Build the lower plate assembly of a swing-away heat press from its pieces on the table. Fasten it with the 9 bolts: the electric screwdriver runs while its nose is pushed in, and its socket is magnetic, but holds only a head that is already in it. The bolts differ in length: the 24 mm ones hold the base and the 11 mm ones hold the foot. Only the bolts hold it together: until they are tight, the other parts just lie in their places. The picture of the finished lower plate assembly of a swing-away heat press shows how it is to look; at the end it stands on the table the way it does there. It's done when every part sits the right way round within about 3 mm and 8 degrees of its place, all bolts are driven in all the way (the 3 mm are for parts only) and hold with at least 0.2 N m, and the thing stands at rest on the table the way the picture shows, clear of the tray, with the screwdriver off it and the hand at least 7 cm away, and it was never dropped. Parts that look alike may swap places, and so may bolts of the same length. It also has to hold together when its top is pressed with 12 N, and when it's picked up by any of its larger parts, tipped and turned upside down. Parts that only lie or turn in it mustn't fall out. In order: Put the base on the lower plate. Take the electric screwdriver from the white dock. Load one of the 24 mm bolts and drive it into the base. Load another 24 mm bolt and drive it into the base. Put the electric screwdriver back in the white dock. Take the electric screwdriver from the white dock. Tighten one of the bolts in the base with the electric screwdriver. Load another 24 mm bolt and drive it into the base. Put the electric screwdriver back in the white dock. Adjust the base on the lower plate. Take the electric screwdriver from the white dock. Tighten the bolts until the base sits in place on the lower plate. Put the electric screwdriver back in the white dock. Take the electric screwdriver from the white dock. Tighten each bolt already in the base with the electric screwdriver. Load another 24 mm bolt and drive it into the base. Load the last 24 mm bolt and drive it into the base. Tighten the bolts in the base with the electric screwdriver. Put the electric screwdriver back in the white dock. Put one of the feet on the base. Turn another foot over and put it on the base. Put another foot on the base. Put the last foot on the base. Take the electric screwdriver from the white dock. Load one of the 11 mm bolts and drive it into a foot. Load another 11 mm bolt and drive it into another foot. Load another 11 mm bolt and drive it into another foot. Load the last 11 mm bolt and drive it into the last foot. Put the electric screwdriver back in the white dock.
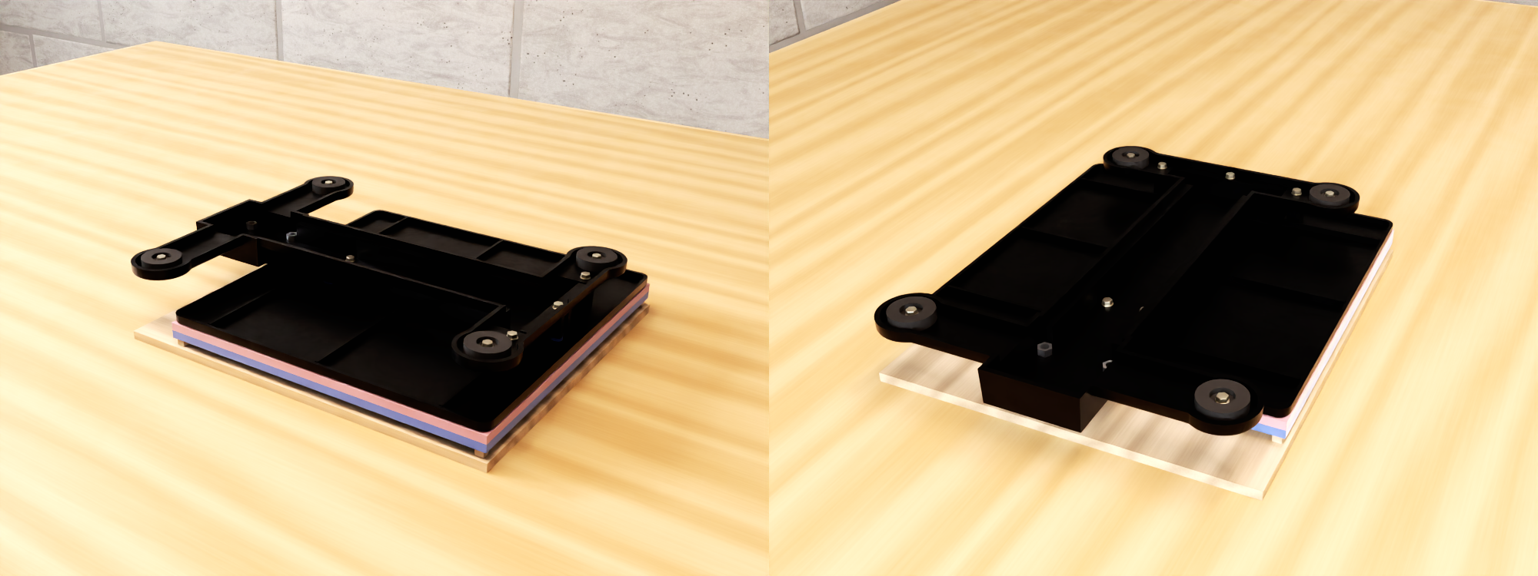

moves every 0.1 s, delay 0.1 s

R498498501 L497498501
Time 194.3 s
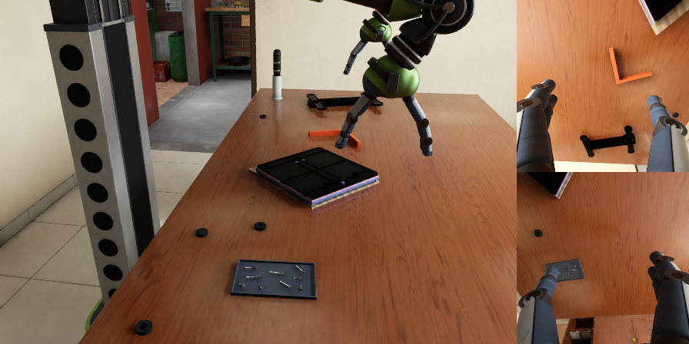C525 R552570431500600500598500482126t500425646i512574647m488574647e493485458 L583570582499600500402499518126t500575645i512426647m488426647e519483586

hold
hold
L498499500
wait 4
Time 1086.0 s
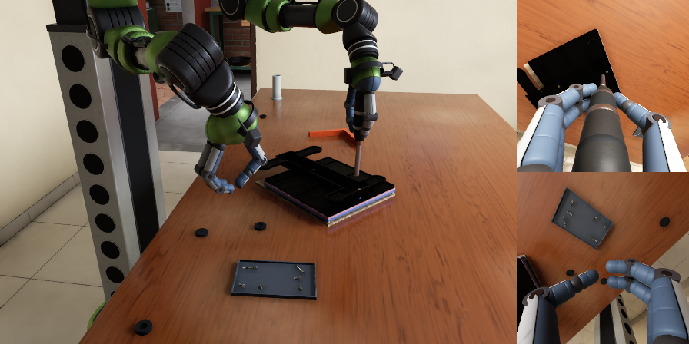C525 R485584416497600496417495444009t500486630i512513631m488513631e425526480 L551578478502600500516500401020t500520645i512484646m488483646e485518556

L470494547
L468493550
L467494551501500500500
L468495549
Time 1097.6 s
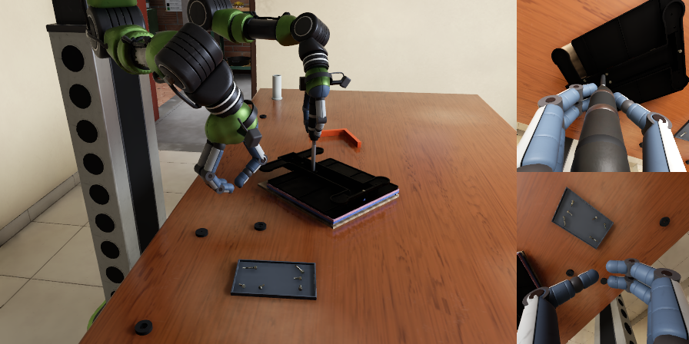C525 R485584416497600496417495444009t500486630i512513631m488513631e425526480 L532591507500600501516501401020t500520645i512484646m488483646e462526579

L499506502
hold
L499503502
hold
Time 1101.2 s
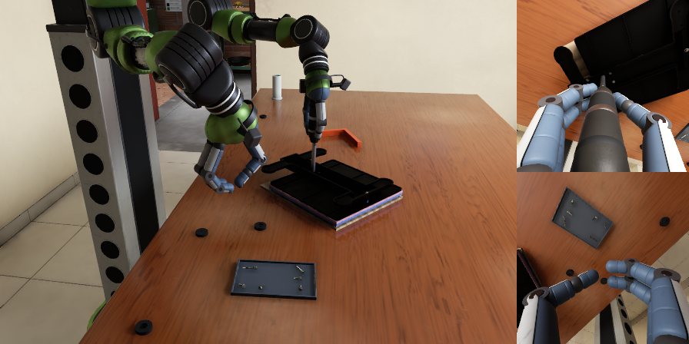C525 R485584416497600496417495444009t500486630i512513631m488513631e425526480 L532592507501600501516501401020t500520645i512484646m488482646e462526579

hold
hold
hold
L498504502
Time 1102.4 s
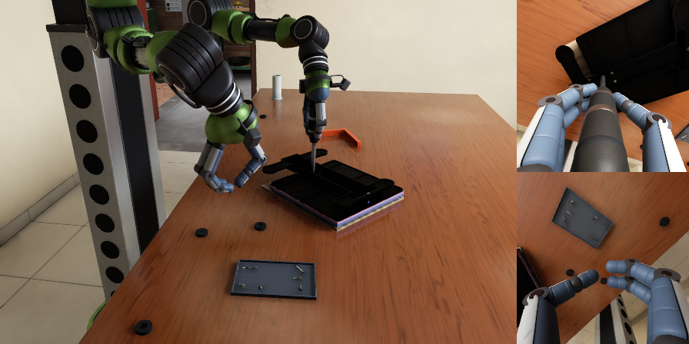C525 R485584416497600496417495444009t500486630i512513631m488513631e425526480 L532592507501600501516501401020t500520644i512484646m488482646e462526579

Lm500526488
hold
hold
hold
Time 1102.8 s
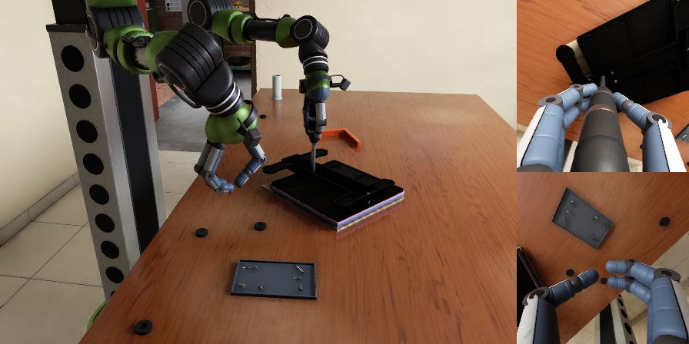C525 R485584416497600496417495444009t500486630i512513631m488513631e425526480 L532592507501600501516501401020t500520645i512484646m488482646e462526579

hold
hold
hold
hold
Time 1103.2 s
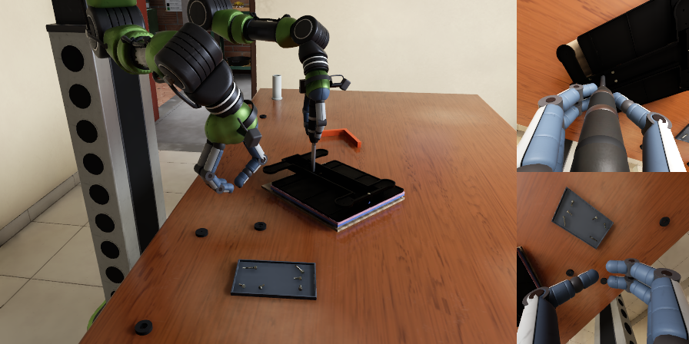C525 R485584416497600496417495444009t500486630i512513631m488513631e425526480 L532592507501600501516501401020t500520644i512484646m488482646e462526579

hold
hold
hold
hold
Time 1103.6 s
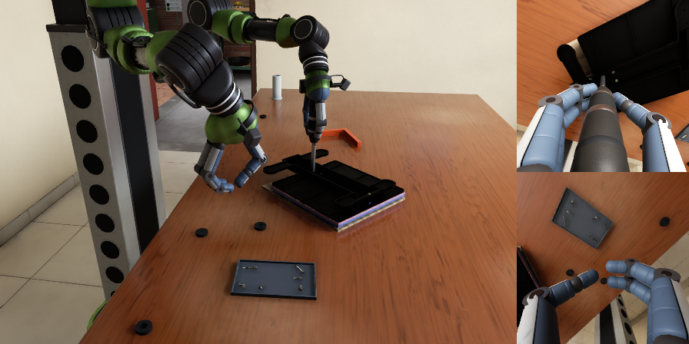C525 R485584416497600496417495444009t500486630i512513631m488513631e425526480 L532592507501600501516501401020t500520644i512484646m488482646e462526579

hold
hold
L498504501
hold
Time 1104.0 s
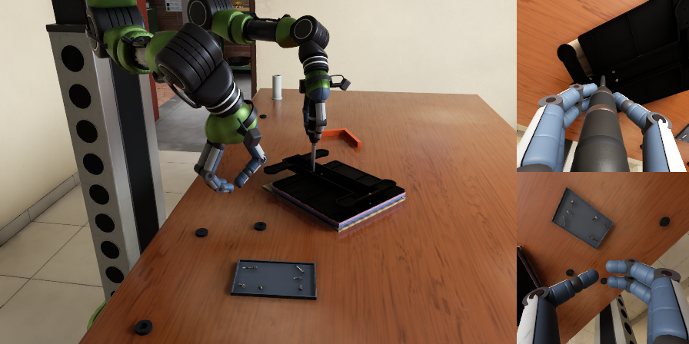C525 R485584416497600496417495444009t500486630i512513631m488513631e425526480 L532592507501600501516501401020t500520645i512484646m488482646e462526579

hold
hold
hold
hold
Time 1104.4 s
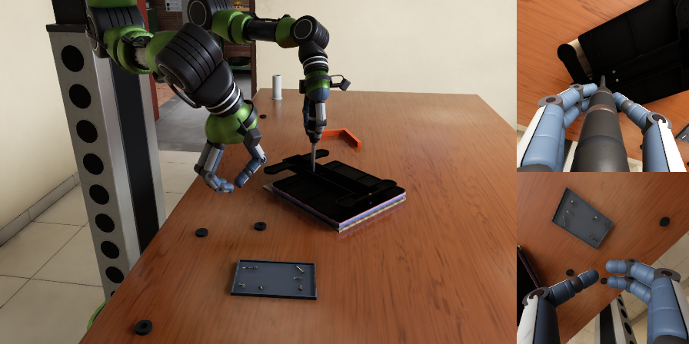C525 R485584416497600496417495444009t500486630i512513631m488513631e425526480 L532592507501600501516501401020t500520644i512484646m488482646e462526579

hold
hold
hold
Li500522490
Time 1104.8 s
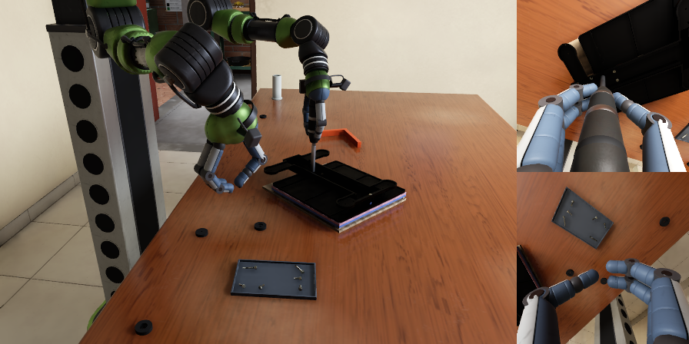C525 R485584416497600496417495444009t500486630i512513631m488513631e425526480 L532592507501600501516501401020t500520644i512484646m488482646e462526579

hold
hold
hold
L499504502
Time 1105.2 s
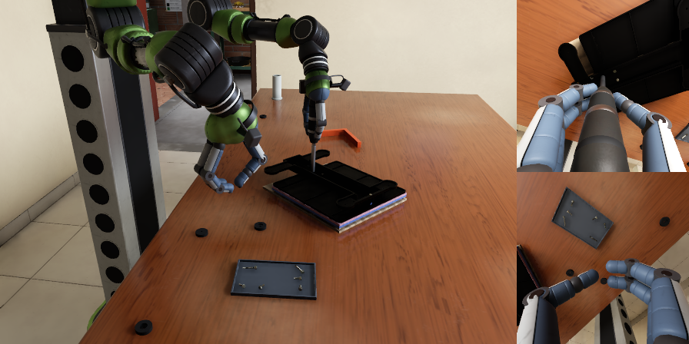C525 R485584416497600496417495444009t500486630i512513631m488513631e425526480 L532592507501600501516501401020t500520644i512484646m488482646e462526579

hold
hold
hold
hold
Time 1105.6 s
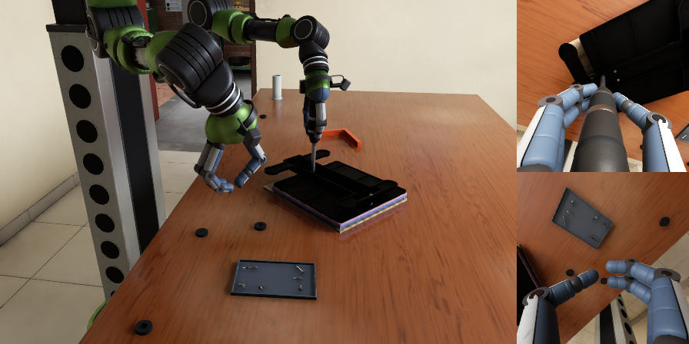C525 R485584416497600496417495444009t500486630i512513631m488513631e425526480 L532592507501600501516501401020t500520644i512484646m488482646e462526578

hold
hold
Li500523489m500525489
hold
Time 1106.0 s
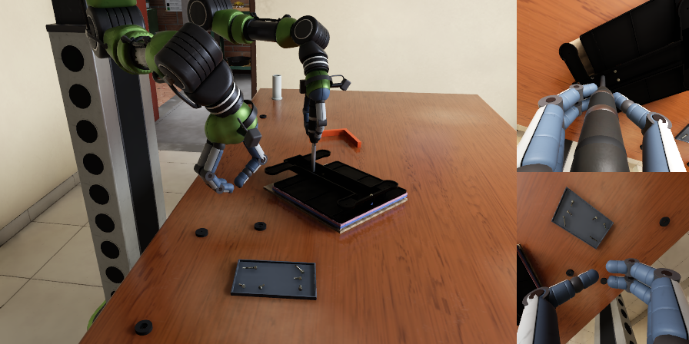C525 R485584416497600496417495444009t500486630i512513631m488513631e425526480 L532592507501600501516501401020t500520644i512484646m488482646e462526578

hold
hold
hold
hold
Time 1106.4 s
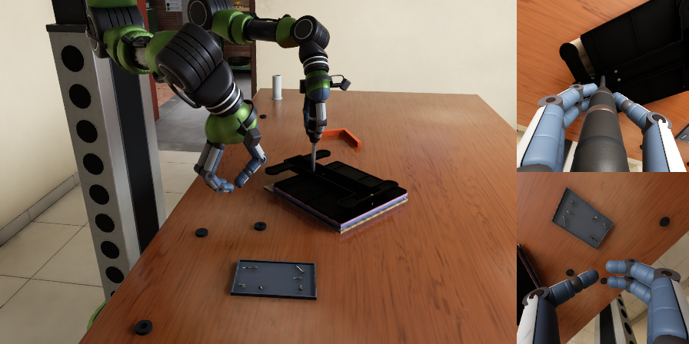C525 R485584416497600496417495444009t500486630i512513631m488513631e425526480 L532592507501600501516501401020t500520644i512484646m488482646e462526578

hold
hold
hold
hold
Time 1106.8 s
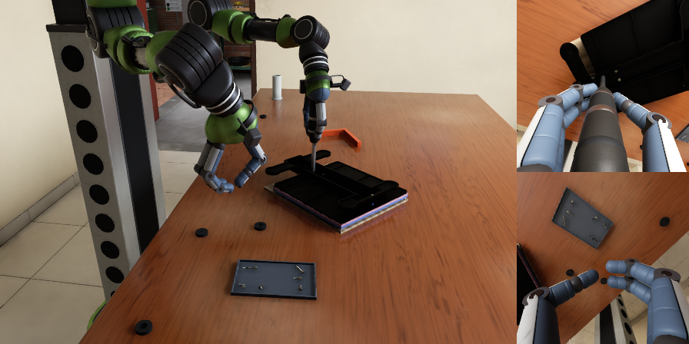C525 R485584416497600496417495444009t500486630i512513631m488513631e425526480 L532592507501600501516501401020t500520644i512484646m488482646e462526578

L498503501
hold
L498501501
L498500502
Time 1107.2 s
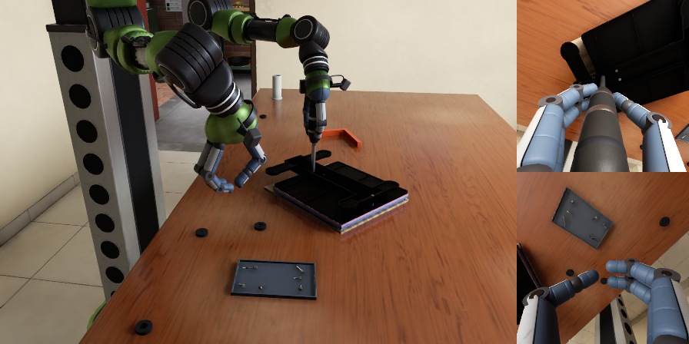C525 R485584416497600496417495444009t500486630i512513631m488513631e425526480 L532592507501600501516501401020t500520644i512484646m488482646e462526578

L498498502
L498497502
L499496501
L499496501
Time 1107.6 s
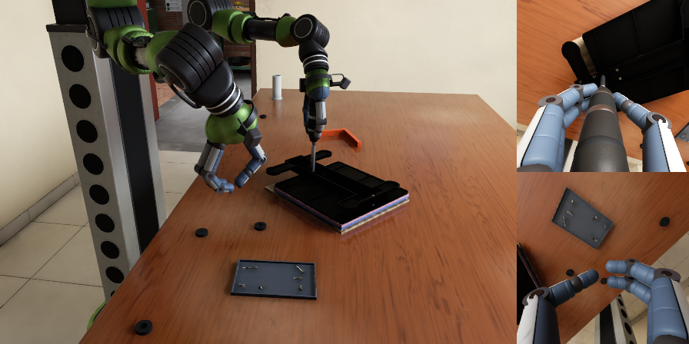C525 R485584416497600496417495444009t500486630i512513631m488513631e425526480 L532591507501600501516501401020t500520644i512484646m488482646e462526579

L499495501
L499494501
L499494501
hold
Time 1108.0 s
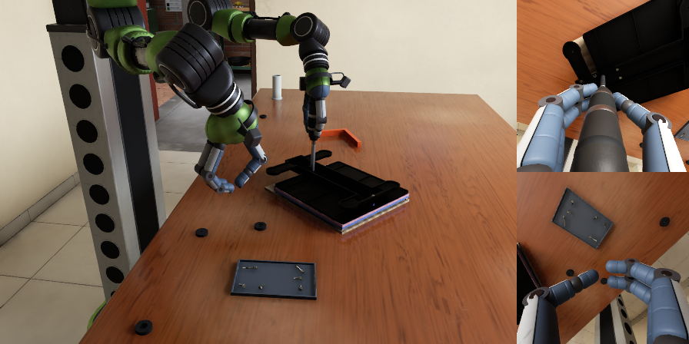C525 R485584416497600496417495444009t500486630i512513631m488513631e425526480 L532590507500600501516501401020t500520645i512484646m488482646e462526579

hold
L499498500
hold
hold
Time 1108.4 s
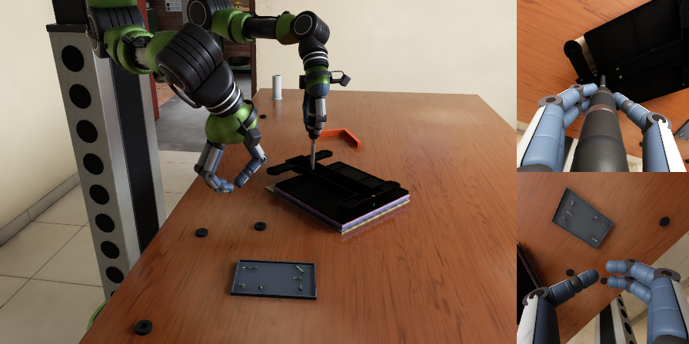C525 R485584416497600496417495444009t500486630i512513631m488513631e425526480 L532589507500600501516501401020t500520645i512484646m488482646e462526579

hold
Lm500526488
hold
hold
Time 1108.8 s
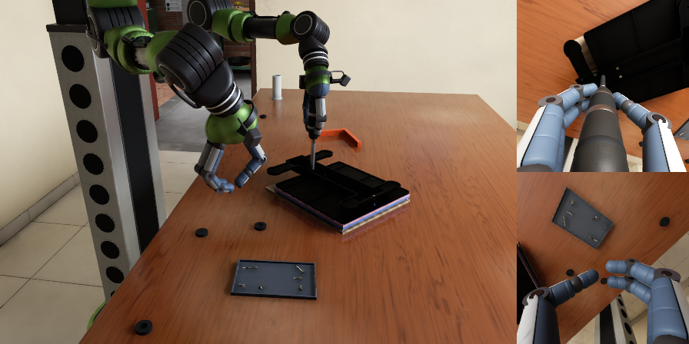C525 R485584416497600496417495444009t500486630i512513631m488513631e425526480 L532589507500600501516501401020t500520645i512484646m488482646e462526579

hold
hold
hold
hold
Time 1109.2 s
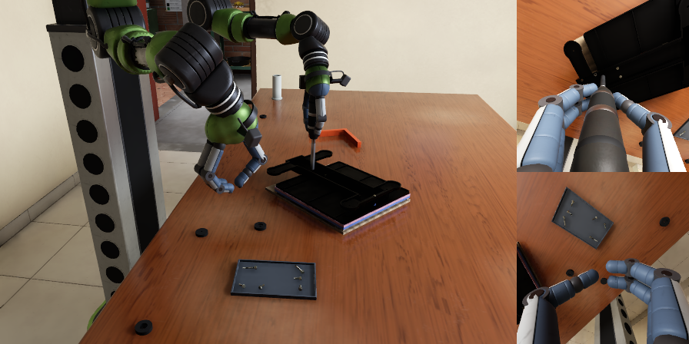C525 R485584416497600496417495444009t500486630i512513631m488513631e425526480 L532589507500600501516501401020t500520645i512484646m488482646e462526579

hold
hold
hold
hold
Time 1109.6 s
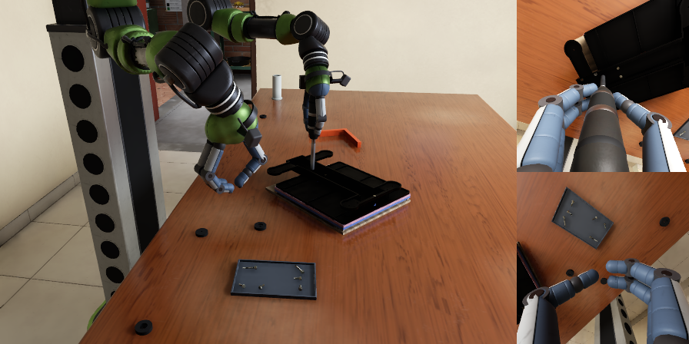C525 R485584416497600496417495444009t500486630i512513631m488513631e425526480 L532589507500600501516501401020t500520645i512484646m488482646e462526579

hold
hold
hold
hold
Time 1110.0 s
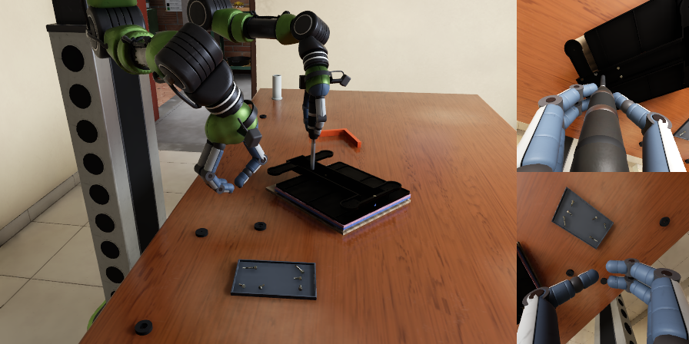C525 R485584416497600496417495444009t500486630i512513631m488513631e425526480 L532589507500600501516501401020t500520645i512484646m488482646e462526579

hold
hold
hold
hold
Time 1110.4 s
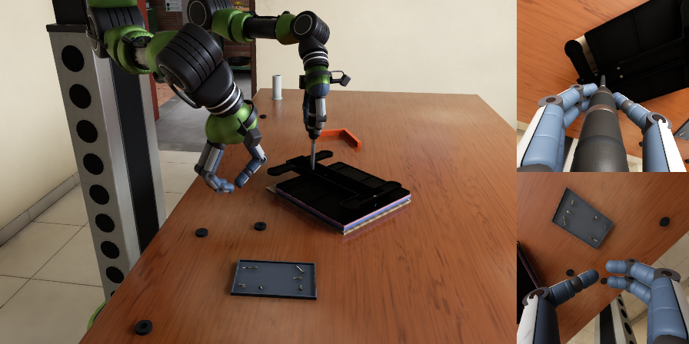C525 R485584416497600496417495444009t500486630i512513631m488513631e425526480 L532589507500600501516501401020t500520645i512484646m488482646e462526579

hold
hold
hold
hold
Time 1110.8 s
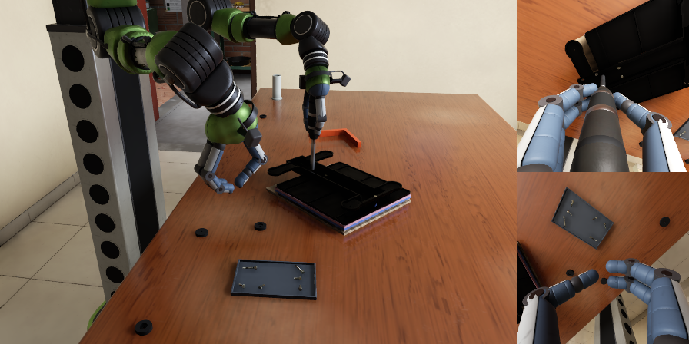C525 R485584416497600496417495444009t500486630i512513631m488513631e425526480 L532589507500600501516501401020t500520645i512484646m488482646e462526579

hold
hold
hold
hold
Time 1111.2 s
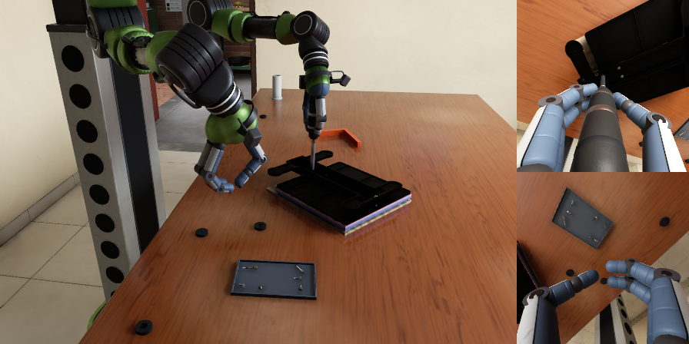C525 R485584416497600496417495444009t500486630i512513631m488513631e425526480 L532589507500600501516501401020t500520645i512484646m488482646e462526579

hold
hold
hold
hold
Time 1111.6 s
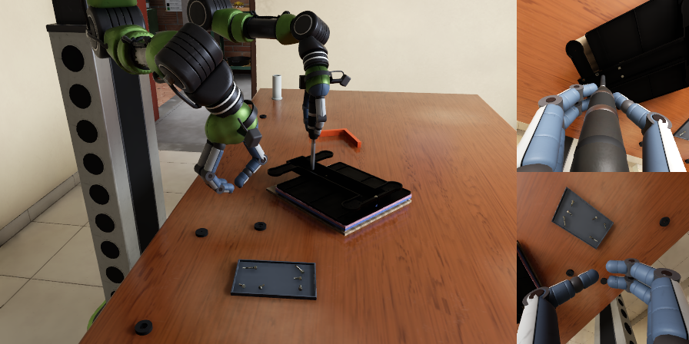C525 R485584416497600496417495444009t500486630i512513631m488513631e425526480 L532589507500600501516501401020t500520645i512484646m488482646e462526579

hold
hold
hold
hold
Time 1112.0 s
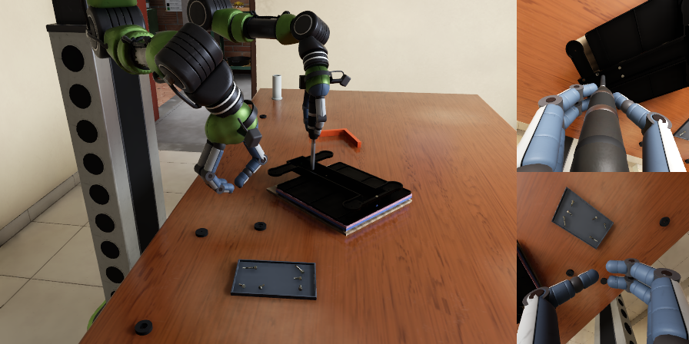C525 R485584416497600496417495444009t500486630i512513631m488513631e425526480 L532589507500600501516501401020t500520645i512484646m488482646e462526579

hold
hold
hold
hold
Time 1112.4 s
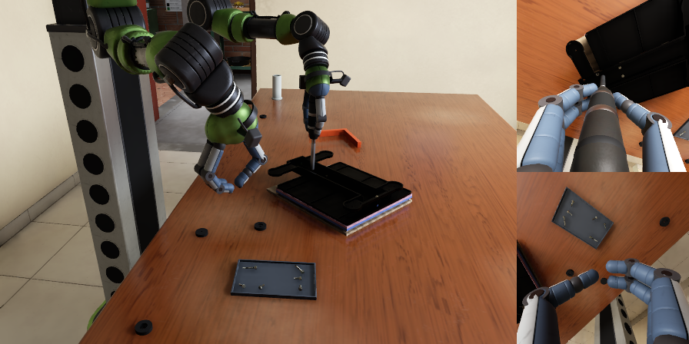C525 R485584416497600496417495444009t500486630i512513631m488513631e425526480 L532589507500600501516501401020t500520645i512484646m488482646e462526579

hold
hold
hold
hold
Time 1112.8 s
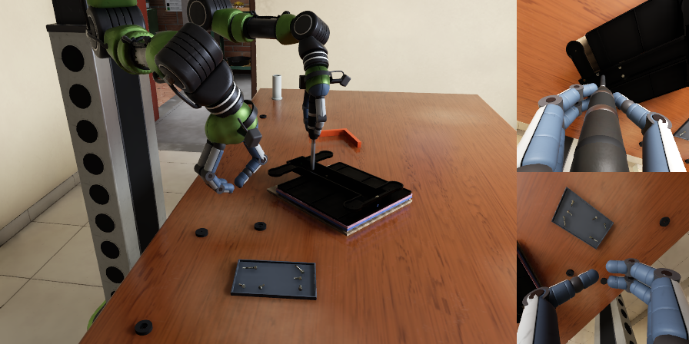C525 R485584416497600496417495444009t500486630i512513631m488513631e425526480 L532589507500600501516501401020t500520645i512484646m488482646e462526579

hold
hold
hold
hold
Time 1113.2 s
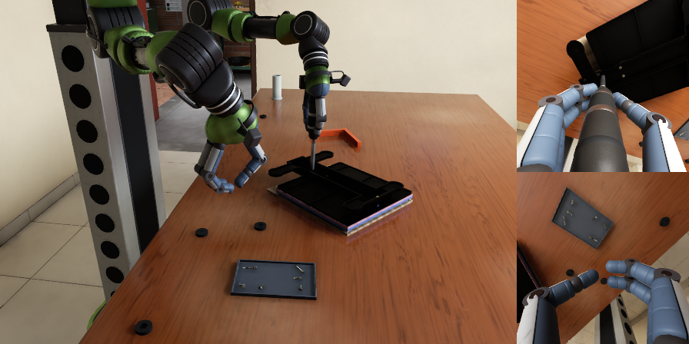C525 R485584416497600496417495444009t500486630i512513631m488513631e425526480 L532589507500600501516501401020t500520645i512484646m488482646e462526579

hold
hold
hold
hold
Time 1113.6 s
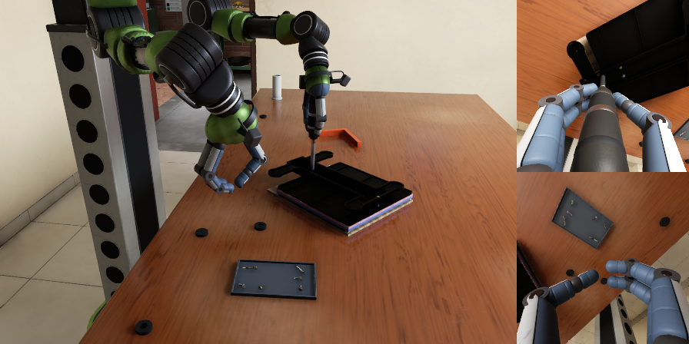C525 R485584416497600496417495444009t500486630i512513631m488513631e425526480 L532589507500600501516501401020t500520645i512484646m488482646e462526579

hold
hold
Li500522490
hold
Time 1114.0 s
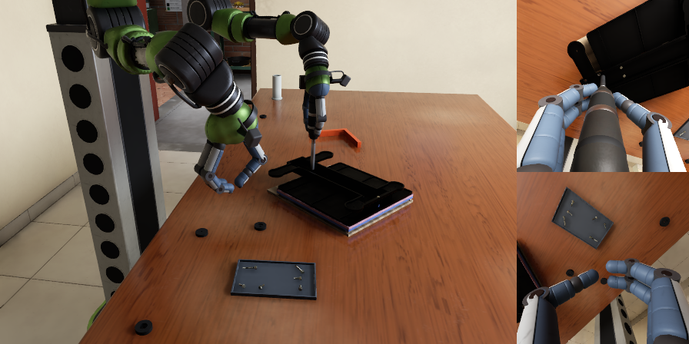C525 R485584416497600496417495444009t500486630i512513631m488513631e425526480 L532589507500600501516501401020t500520645i512484646m488482646e462526579

hold
hold
hold
hold
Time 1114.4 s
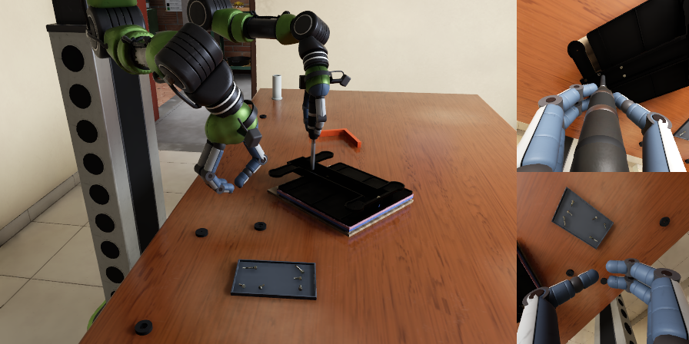C525 R485584416497600496417495444009t500486630i512513631m488513631e425526480 L532589507500600501516501401020t500520645i512484646m488482646e462526579

L499498501
L499494501
L499489501
L499482501
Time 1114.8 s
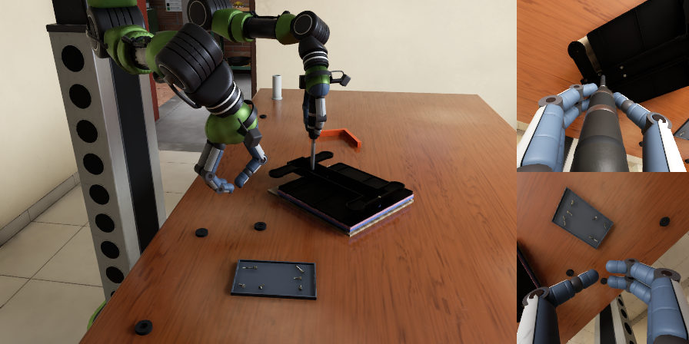C525 R485584416497600496417495444009t500486630i512513631m488513631e425526480 L532589507500600501516501401020t500520645i512484646m488482646e462526579

L499475501
L499474501
L499476501
L499483501
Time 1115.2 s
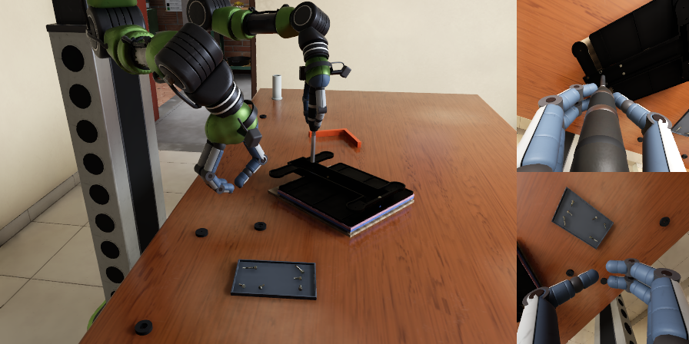C525 R485584416497600496417495444009t500486630i512513631m488513631e425526480 L532582507501600501516501401020t500520645i512484646m488482646e462526579

hold
hold
hold
hold
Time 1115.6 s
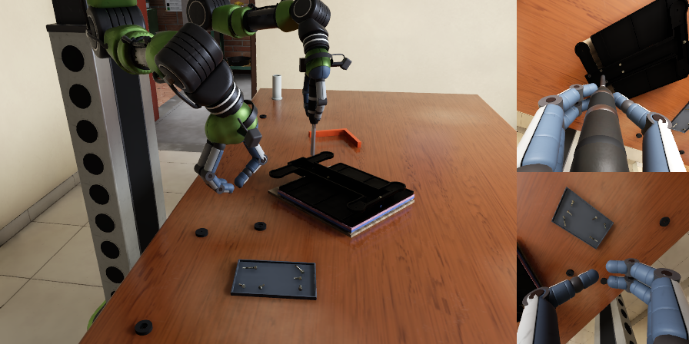C525 R485584416497600496417495444009t500486630i512513631m488513631e425526480 L531579507500600501516501401020t500520645i512484646m488482646e462526579

hold
hold
hold
hold
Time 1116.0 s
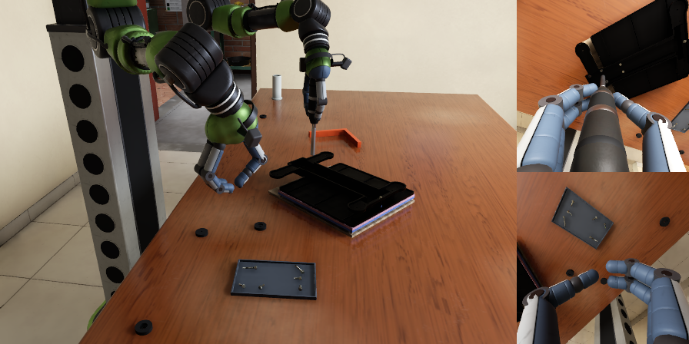C525 R485584416497600496417495444009t500486630i512513631m488513631e425526480 L532579507500600501516501401020t500520645i512484646m488482646e462526579

hold
hold
hold
hold
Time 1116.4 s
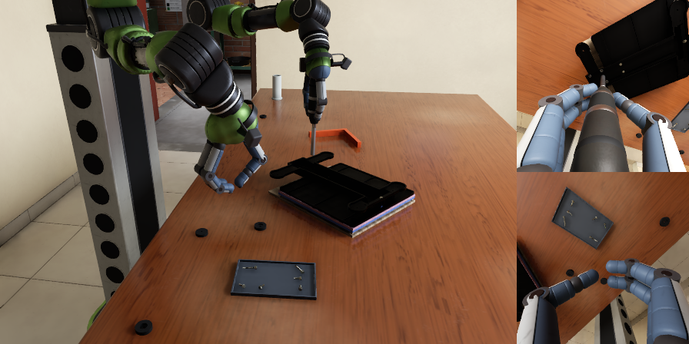C525 R485584416497600496417495444009t500486630i512513631m488513631e425526480 L532579507500600501516501401020t500520645i512484646m488482646e462526579

hold
hold
hold
hold
